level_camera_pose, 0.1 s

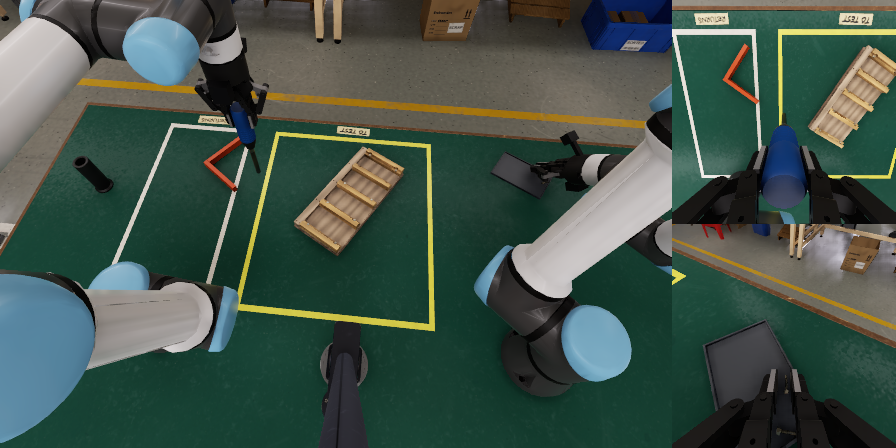R 569 810 607, -29 74 60, 90 1 43, 14. L -190 536 528, 0 100 1, 99 0 -10, 35. Camera 845, 0 88 47, 100 0 0
R642703402471574560590501543014 L453634382500600501599500490035

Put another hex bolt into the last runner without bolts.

L453634382500600500599500490020
